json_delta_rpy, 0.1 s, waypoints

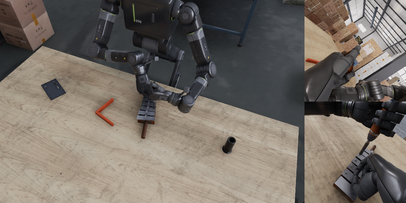R 342 151 54, -13 22 -97, 85 52 0, 0, tips 18 40 106, 19 50 107, 7 44 65, -10 42 57, -21 41 52. L 394 165 224, -56 -81 20, -83 55 -10, 0, tips 68 -94 79, 22 -32 69, 5 -30 61, -12 -28 58, -29 -50 72. Base. Camera 1167 517 1083, -58 -25 -77, -40 91 1

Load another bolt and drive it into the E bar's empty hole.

{"right": {"position": {"x": -0.4, "y": 0.0, "z": 0.5}, "rotation": {"roll": 0.1, "pitch": -0.1, "yaw": 0.0}, "thumb": {"thumb_x": 1.2, "thumb_y": 1.9, "thumb_z": -1.0}, "index": {"index_x": 0.7, "index_y": -1.8, "index_z": -1.4}, "middle": {"middle_x": 0.0, "middle_y": 0.1, "middle_z": 0.0}, "ring": {"ring_x": -0.2, "ring_y": 0.2, "ring_z": -0.3}, "little": {"little_x": 0.4, "little_y": 0.0, "little_z": 0.0}}, "left": {"position": {"x": -0.4, "y": -0.1, "z": 0.5}, "rotation": {"roll": 0.4, "pitch": -0.4, "yaw": -0.2}, "thumb": {"thumb_x": -3.5, "thumb_y": -1.6, "thumb_z": 0.7}, "index": {"index_x": 0.5, "index_y": -2.7, "index_z": -5.5}, "middle": {"middle_x": 0.2, "middle_y": -4.0, "middle_z": -1.5}, "ring": {"ring_x": -0.2, "ring_y": -2.3, "ring_z": -3.6}, "little": {"little_x": 0.0, "little_y": 0.0, "little_z": -0.6}}, "base": {"forward": 0.0, "left": -0.3, "turn_left": 0.0}}
